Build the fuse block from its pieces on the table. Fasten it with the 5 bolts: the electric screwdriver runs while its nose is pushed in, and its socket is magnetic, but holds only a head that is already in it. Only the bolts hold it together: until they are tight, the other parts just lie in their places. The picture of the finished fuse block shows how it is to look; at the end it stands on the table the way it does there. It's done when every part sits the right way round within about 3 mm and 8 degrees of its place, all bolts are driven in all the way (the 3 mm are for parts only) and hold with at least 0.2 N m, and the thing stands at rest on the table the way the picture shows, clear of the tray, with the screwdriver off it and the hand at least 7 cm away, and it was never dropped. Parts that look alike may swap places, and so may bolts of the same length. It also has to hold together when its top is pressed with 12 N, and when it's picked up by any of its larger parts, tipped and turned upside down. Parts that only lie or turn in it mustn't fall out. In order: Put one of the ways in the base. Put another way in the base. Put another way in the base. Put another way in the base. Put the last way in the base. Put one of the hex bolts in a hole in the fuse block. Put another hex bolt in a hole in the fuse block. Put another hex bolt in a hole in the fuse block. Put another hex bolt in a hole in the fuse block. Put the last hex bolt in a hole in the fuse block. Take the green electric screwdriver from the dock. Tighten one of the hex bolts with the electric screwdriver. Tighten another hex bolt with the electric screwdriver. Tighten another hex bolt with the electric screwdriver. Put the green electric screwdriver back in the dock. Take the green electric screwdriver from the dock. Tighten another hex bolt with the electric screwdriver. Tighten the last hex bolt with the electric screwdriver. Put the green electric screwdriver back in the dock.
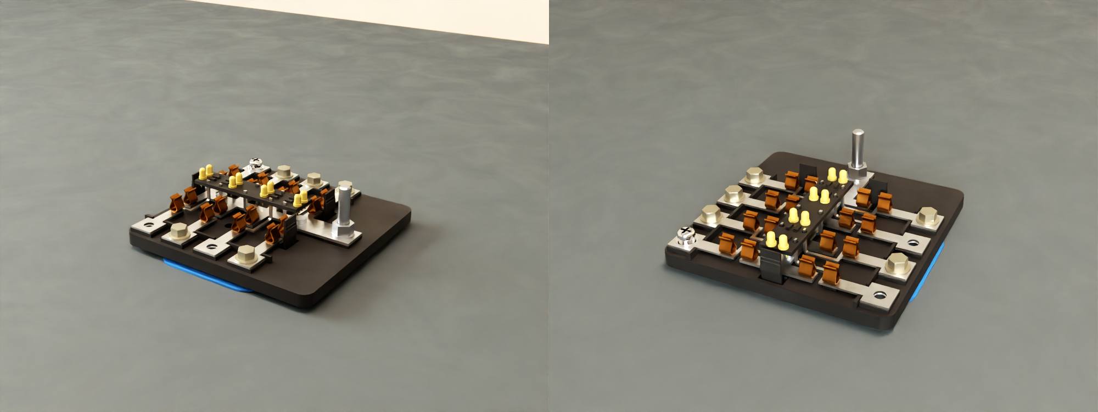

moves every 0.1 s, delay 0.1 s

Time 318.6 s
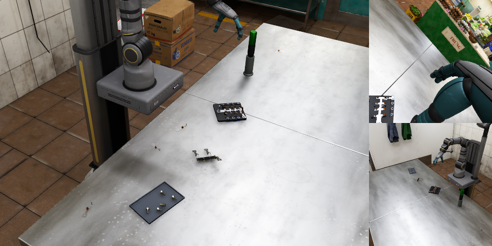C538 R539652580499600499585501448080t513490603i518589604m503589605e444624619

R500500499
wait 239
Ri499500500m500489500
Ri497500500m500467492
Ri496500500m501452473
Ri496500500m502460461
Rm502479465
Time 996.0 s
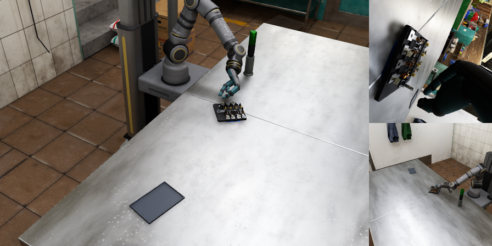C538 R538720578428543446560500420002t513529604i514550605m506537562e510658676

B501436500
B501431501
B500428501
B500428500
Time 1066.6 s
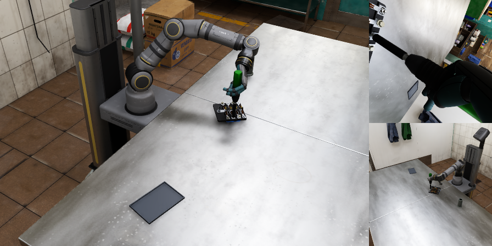C538 R540702557418543463548517414000t512550597i518543599m504528599e491669623

Rt505513493
R500504499
hold
Rm499499499
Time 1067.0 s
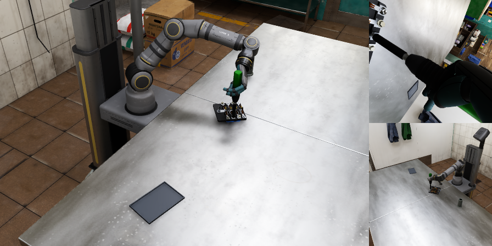C538 R540703557418543463548517414000t511550597i517543599m504527598e491669623

hold
hold
Rm500501501
R501503500m500501502
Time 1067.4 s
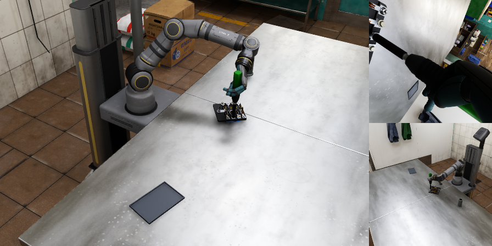C538 R540703557418543463548517414000t511550597i517543599m503527598e491669623

hold
Rm500501501
R501503499
R500504499
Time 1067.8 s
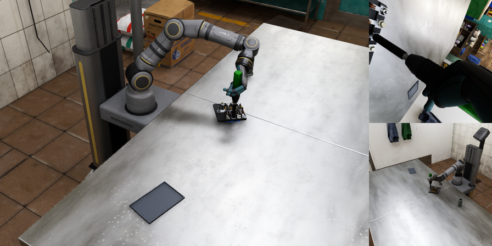C538 R540703557418543463548517414000t512550597i517543599m503527599e491669623

hold
hold
R501502500501500501500
R501503500
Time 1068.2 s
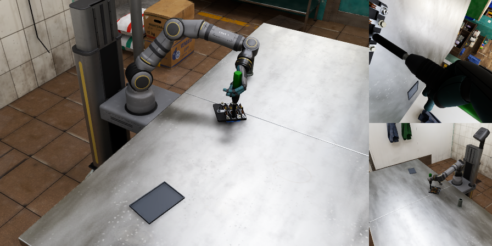C538 R540703557418543463548517414000t512551597i517543599m503527598e491669623

hold
hold
hold
R501504500
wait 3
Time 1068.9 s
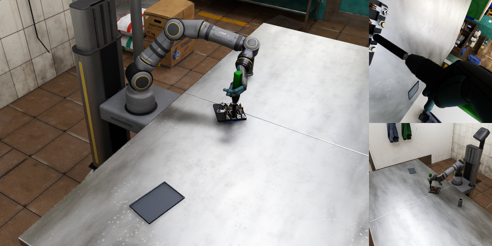C538 R540703557418543463548517414000t511551597i517543599m503527598e491669623

hold
hold
hold
Re495494480
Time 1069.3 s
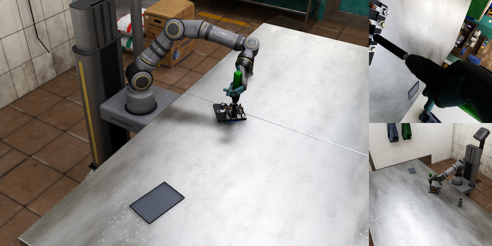C538 R540703557418543463548517414000t511550597i517543599m503527598e491669623

R500499499
R500487499t506520486i501499501m499495496
R500479499
R501480500
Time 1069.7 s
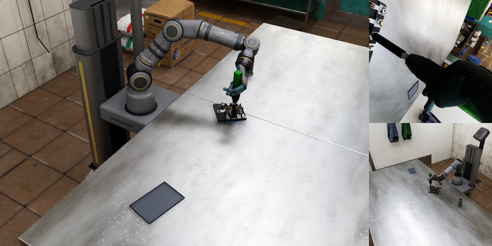C538 R540701557417543463548518414000t512551597i518543599m503527598e489667618

Rt505519487i499497500m499496497
hold
Ri499495498
hold
Rt505518487
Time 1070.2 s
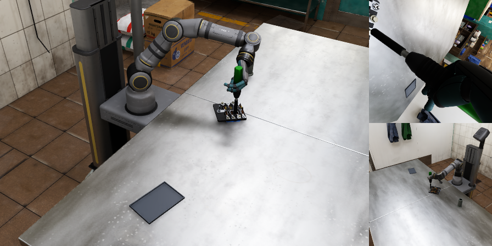C538 R540697557417542463548518414000t512551597i519544600m503527598e489667617

hold
hold
Rm499497498
Rt504518488
hold
Ri499495499
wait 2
Ri498494498
Rt504518488m500497498
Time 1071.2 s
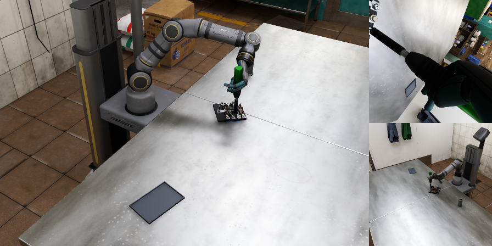C538 R540697557417542463548518414000t513551597i519544600m503527598e489667617

hold
hold
Ri499493497
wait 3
Rm499498499
hold
Rt505517488
hold
hold
Rt505517489m500498499
hold
hold
Ri499493497
hold
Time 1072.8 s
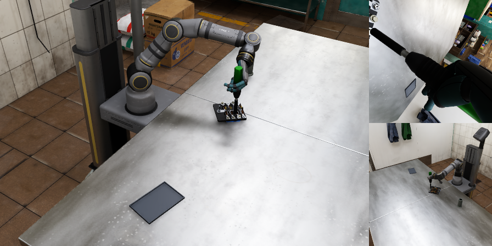C538 R540697557417542463548518414000t512551597i518544600m504528598e489667617

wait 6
Rt504517489
hold
hold
Ri499492497
hold
hold
Ri498492496
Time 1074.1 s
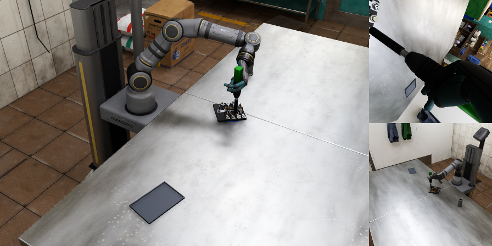C538 R540698557417542463548518414000t513551597i520544600m504528598e489667617

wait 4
Rm500499500
hold
Rt504516489
Rm499498499
Rt504516490
hold
Rt503516490
R500499499
R503499499500498501500
R508499499500496503500
